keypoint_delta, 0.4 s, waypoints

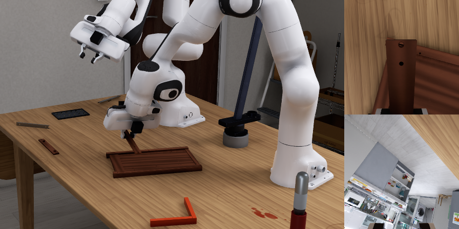R -286 404 1887, -45 68 -57, 89 37 -26, 34. L -143 660 1805, -26 94 23, 86 12 49, 20. Camera 774, 0 31 95, 100 -2 0

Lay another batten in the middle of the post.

R460487501519543540511508506 L481518529525509451556517477
